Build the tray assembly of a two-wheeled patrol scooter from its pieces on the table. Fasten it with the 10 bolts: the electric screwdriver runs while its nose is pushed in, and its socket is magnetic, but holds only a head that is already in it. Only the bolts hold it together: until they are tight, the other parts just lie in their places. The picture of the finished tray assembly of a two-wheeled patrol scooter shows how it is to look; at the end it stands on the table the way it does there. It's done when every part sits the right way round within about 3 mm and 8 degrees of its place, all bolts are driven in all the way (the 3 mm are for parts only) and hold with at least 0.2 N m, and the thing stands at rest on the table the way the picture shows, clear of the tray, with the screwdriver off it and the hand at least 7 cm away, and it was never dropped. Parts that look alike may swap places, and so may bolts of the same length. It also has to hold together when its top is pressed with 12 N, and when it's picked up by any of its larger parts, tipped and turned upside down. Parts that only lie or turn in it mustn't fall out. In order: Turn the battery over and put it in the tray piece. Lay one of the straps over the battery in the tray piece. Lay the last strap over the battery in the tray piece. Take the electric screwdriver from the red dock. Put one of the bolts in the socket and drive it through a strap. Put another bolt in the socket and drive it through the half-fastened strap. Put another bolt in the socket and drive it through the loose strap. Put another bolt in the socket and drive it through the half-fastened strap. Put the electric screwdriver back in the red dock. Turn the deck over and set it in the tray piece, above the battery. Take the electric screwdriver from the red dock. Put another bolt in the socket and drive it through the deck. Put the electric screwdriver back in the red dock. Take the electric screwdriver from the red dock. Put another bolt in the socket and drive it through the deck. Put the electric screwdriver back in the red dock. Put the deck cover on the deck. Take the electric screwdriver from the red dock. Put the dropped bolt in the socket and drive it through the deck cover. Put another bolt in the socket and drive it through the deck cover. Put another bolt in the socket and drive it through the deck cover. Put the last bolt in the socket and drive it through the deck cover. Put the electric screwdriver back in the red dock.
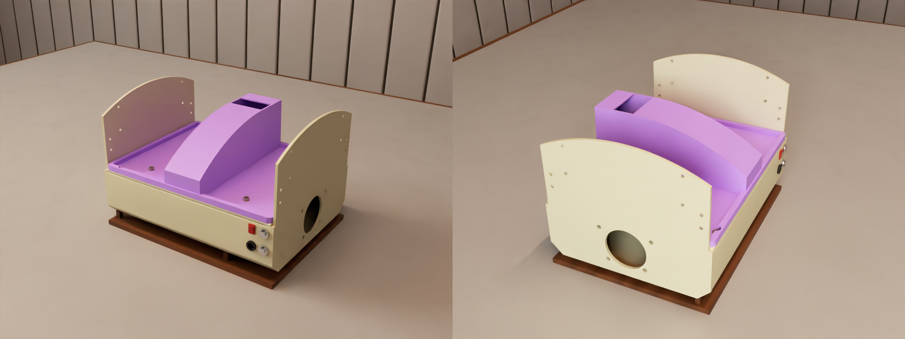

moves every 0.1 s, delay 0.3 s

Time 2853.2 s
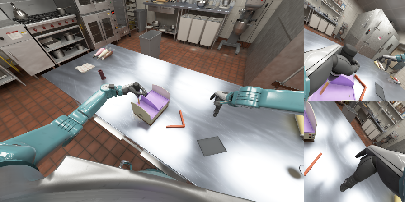C551 R586616334500600500520500598072t515488623i515606624m507543574e622533260 L489612356586521454452506412000t515456622i521453624m505461621e415593290 E511551

L501500500t513470483
L500501500
hold
L500502500
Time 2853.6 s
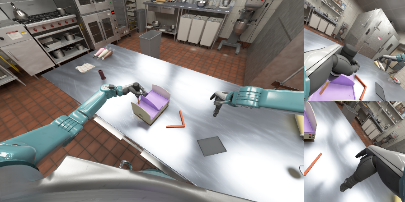C551 R586616334500600500520500598072t515488623i515606624m507543574e622533260 L489612356586521454452506412000t515456622i521453624m505461621e415594290 E511551

L500503500
L500503500
L500502500
L500499500
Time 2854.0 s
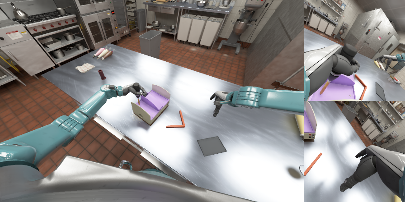C551 R586616334500600500520500598072t515488623i515606624m507543574e622533260 L489613356586521454452506412000t515456622i521453624m505461621e416594290 E511551

hold
hold
hold
hold
